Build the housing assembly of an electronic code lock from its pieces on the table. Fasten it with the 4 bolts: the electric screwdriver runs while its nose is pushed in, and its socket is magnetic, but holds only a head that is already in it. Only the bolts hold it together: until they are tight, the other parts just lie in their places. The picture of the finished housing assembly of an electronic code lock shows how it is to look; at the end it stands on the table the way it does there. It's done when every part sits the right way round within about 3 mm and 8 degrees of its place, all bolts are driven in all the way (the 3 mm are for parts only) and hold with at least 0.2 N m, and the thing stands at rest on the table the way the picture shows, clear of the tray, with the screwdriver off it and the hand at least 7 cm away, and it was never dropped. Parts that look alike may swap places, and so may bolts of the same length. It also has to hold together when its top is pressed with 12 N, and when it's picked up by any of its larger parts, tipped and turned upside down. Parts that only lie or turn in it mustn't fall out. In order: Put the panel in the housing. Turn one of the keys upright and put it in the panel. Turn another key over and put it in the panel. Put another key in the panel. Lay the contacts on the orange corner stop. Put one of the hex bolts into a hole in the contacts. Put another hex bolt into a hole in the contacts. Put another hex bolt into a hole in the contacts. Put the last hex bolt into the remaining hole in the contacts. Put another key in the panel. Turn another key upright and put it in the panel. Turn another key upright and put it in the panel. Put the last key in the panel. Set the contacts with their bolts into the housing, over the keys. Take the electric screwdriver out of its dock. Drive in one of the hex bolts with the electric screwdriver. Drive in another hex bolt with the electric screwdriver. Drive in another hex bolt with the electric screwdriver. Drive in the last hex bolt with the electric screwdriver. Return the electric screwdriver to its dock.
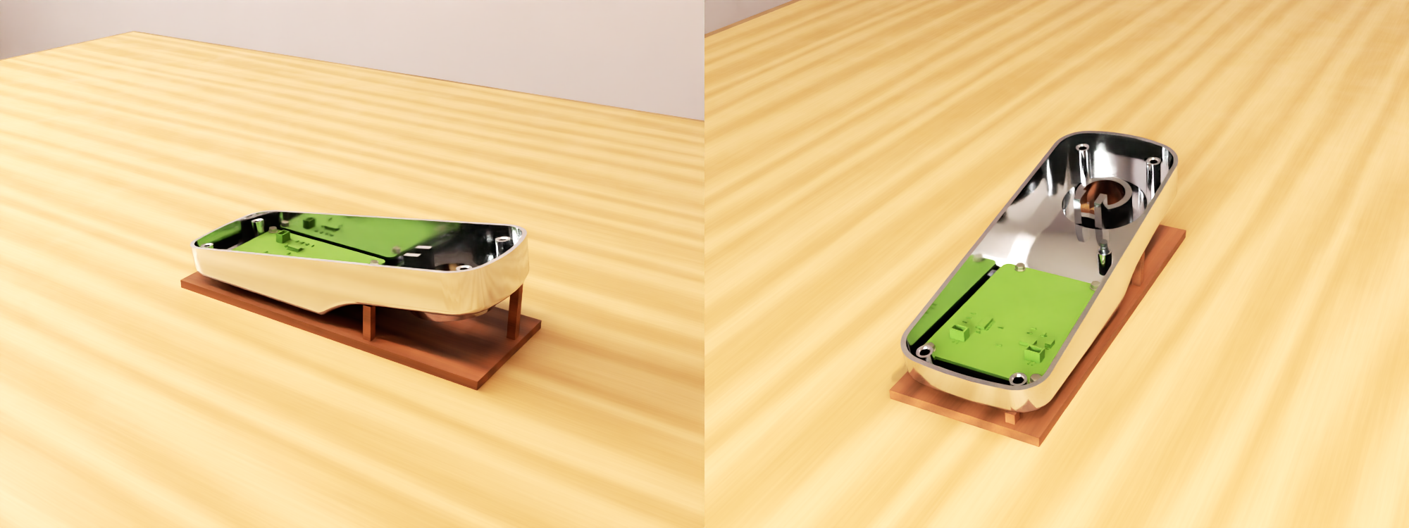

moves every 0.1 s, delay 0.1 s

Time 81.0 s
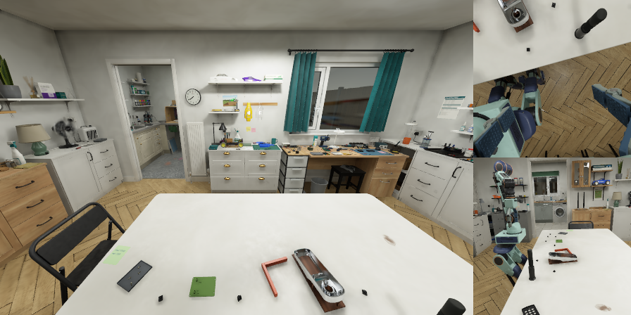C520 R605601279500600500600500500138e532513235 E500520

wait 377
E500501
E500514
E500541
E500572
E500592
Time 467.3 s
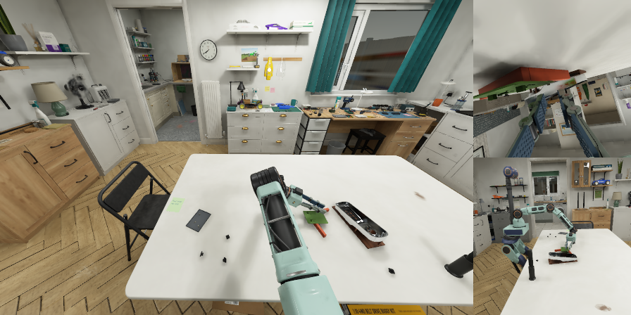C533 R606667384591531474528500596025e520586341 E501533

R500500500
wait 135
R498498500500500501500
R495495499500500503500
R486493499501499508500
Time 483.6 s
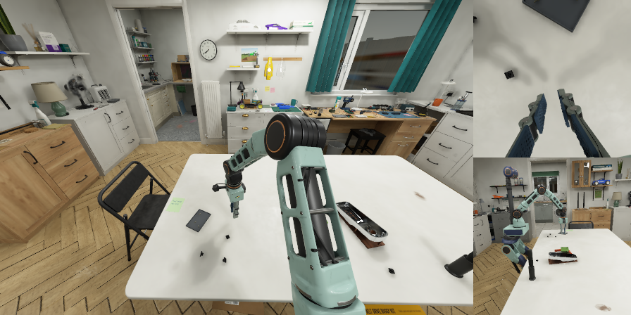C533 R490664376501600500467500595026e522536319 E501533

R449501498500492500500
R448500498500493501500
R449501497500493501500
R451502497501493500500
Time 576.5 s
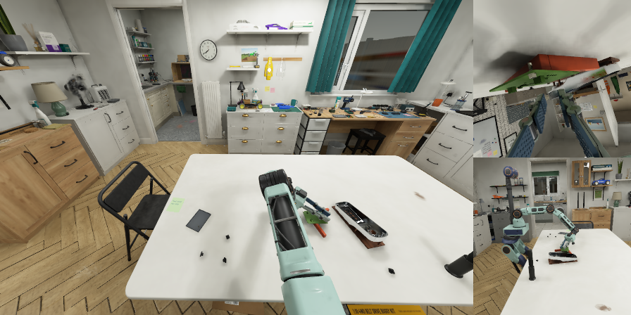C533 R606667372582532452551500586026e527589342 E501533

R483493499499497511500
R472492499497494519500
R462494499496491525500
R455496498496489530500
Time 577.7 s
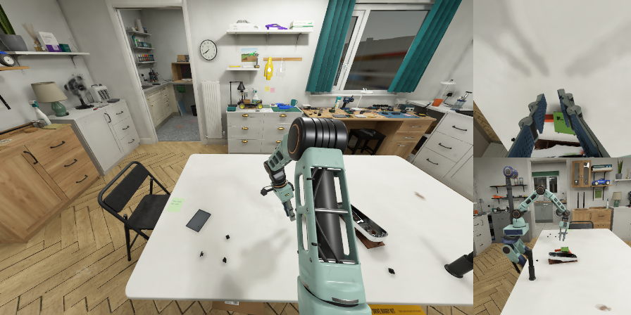C533 R559663371533593483476525594026e537536320 E501533

R454501497506478521500
R453502499505477516500
R452502499503476511500
R452502499501477507500
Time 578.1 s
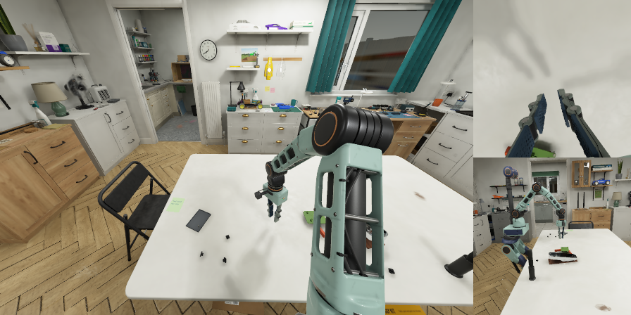C533 R538663370506600498441505581025e545530312 E501533

R453501499500478503500
R454501500500479501500
R453501499500478501500
R451501498500477501500
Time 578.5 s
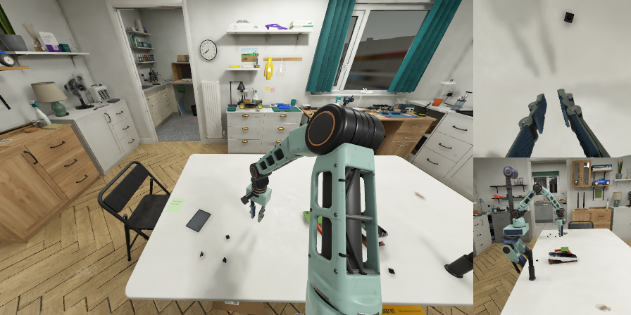C533 R518663370501600500417501556026e542530313 E501533

R450501499500477501500
R450501499500477500500
R450502499500477500500
R450501500500477500500
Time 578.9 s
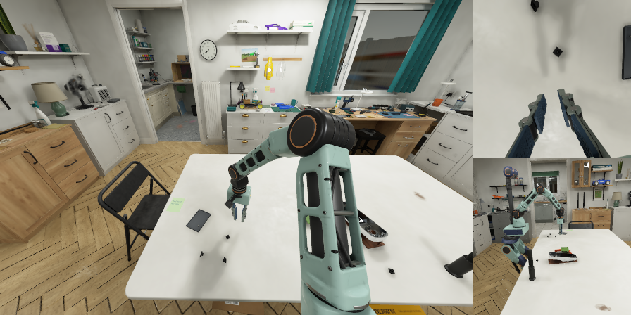C533 R496664369501600499403501524025e534534318 E501533

R450501500500477501500
R449501499500477501500
R449501499500476501500
R450502499501476500500
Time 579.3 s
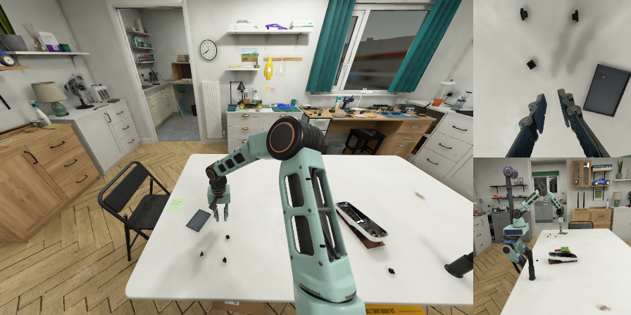C533 R474664369500600499401500489025e525540323 E501533

R452504499501477500500
R454505498500479500500
R464508500500484501500
R476511501501489501500
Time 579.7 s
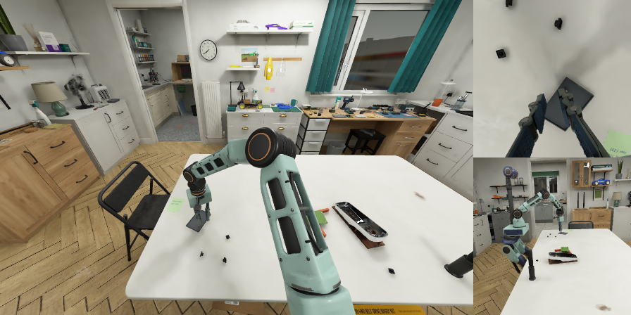C533 R453666369501600499410501456025e514548327 E501533

R488511500500494501500
R496509500
hold
hold
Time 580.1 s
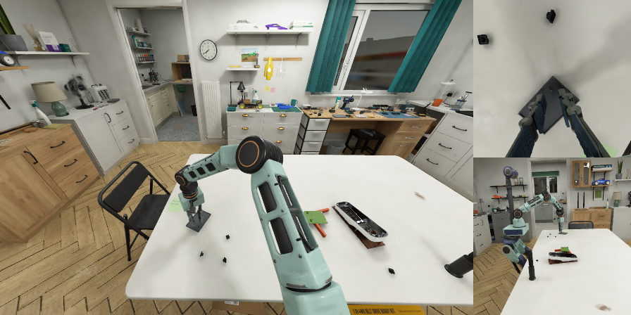C533 R447670369501600499415500447025e510554330 E501533

hold
hold
hold
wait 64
R500500500500500500487
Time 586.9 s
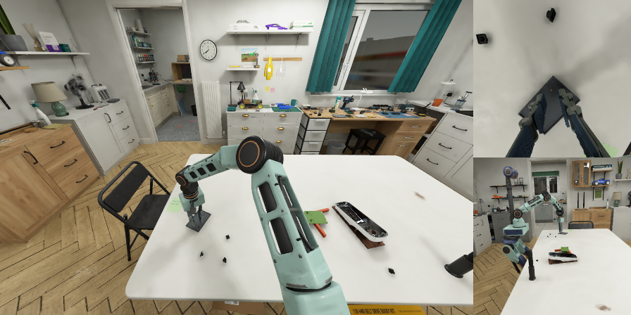C533 R447670369500600499415500447025e510554330 E501533

R500501500
R500503500
R500505500
R499507500501499500500
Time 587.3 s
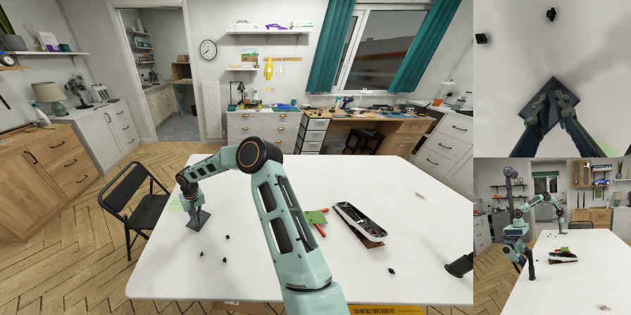C533 R447671369500600499415500447012e510554330 E501533

R499507500
R500507499
R501506500
R500505500
